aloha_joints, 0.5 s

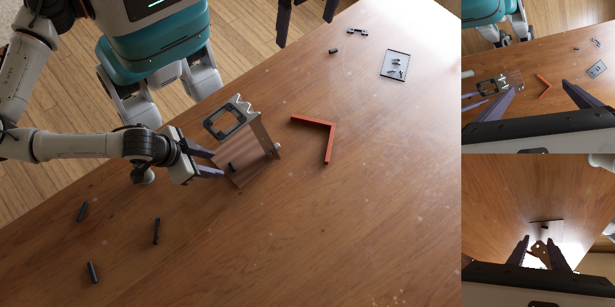R joints 72 51 -77 109 -86 60 -28, 462 -88 886, 11 57 -81, -98 18 -1, 47. L joints -32 133 57 110 129 -91 52, 376 230 1097, 0 0 -100, 0 100 0, 128. Torso joints 326. Base. Camera 868 -302 1828, -38 25 -89, 55 83 0
[-0.551, 2.323, 0.990, 1.913, 2.247, -1.592, 0.901, 1.00, 1.256, 0.898, -1.352, 1.898, -1.496, 1.043, -0.491, 0.37, 0.326, 0.000, 0.000, 0.000]

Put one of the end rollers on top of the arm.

[-0.557, 2.321, 0.985, 1.922, 2.240, -1.582, 0.905, 1.00, 1.164, 0.850, -1.423, 1.920, -1.637, 0.919, -0.419, 0.37, 0.331, 0.000, 0.000, 0.000]
